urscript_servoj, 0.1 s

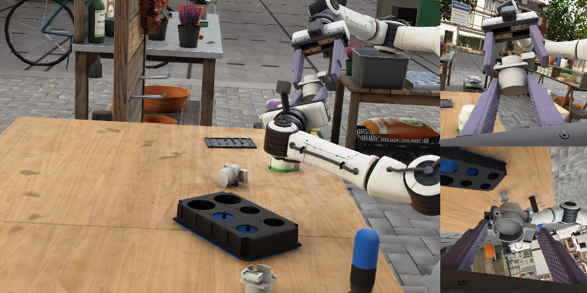R joints 69 69 -57 115 125 -58 -19, 434 -121 1069, 15 84 -52, -87 36 34, 80. L joints 50 17 -51 72 142 -72 114, 442 -95 1034, -35 -93 15, -87 38 33, 42. Torso joints 335. Base. Camera 690 1506 1363, -3 -96 -27, -100 1 6
servoj([1.2040, 1.2040, -0.9898, 2.0092, 2.1886, -1.0116, -0.3290]) # right
rq_move(97) # right
servoj([0.8673, 0.2972, -0.8886, 1.2517, 2.4849, -1.2565, 1.9907]) # left
rq_move(170) # left
set_torso([0.335])
set_base([0.000, 0.000, 0.0000])

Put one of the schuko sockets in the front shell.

rq_move(176) # right
rq_move(190) # left
